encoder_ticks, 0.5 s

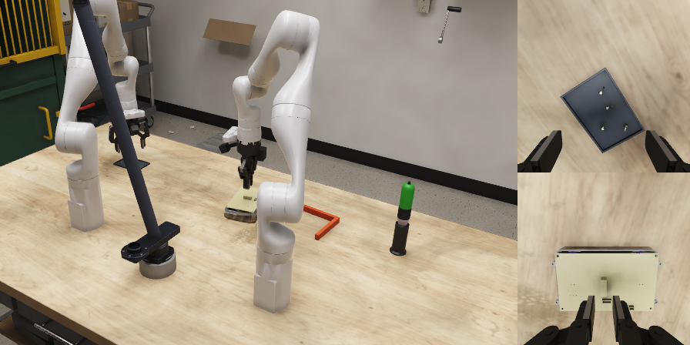R joints 24 37 -25 100 20 48 45, 409 -30 107, 0 1 -100, 97 22 0, 20. L joints -25 34 2 109 -2 37 147, 441 512 72, 0 0 -100, -87 50 0, 85. Camera -912 -861 917, 77 46 -45, 52 -85 2
2320,2467,1761,3182,2275,2592,2557,20,1768,2437,2068,3292,2028,2463,3725,85

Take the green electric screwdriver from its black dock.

2248,2382,1784,3226,2212,2617,2498,60,1768,2437,2068,3292,2028,2464,3725,85
